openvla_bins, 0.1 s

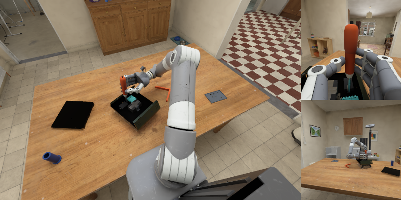R -155 -71 775, -76 50 -43, -66 -58 48, 23, tips 0 -26 175, 30 20 177, 0 20 177, -30 20 178. Base. Camera 776, 0 -62 -79

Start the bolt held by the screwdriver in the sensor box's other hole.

128 128 128 128 128 128 14 128 128 128 128 128 128 128 128 128 128 128 128 128 128 128
